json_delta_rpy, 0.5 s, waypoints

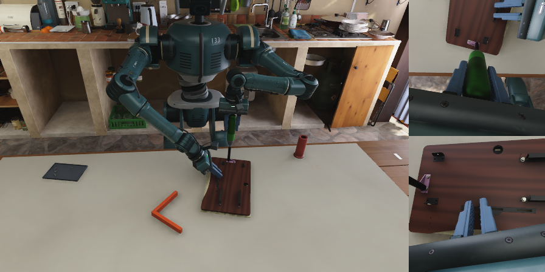R 428 51 791, 1 65 -76, 100 0 1, 12. L 337 110 955, 1 0 -100, -21 -98 0, 32. Base. Camera 1277 -111 1543, -83 10 -55, 10 99 2

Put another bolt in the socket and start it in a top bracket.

{"right": {"position": {"x": 0.0, "y": 0.0, "z": 11.0}, "rotation": {"roll": -0.1, "pitch": 0.0, "yaw": 0.0}}, "left": {"position": {"x": -9.6, "y": 22.7, "z": 42.4}, "rotation": {"roll": 0.2, "pitch": 0.3, "yaw": -0.4}, "grip": 0.00}, "base": {"forward": 0.0, "left": 0.2, "turn_left": 0.0}}
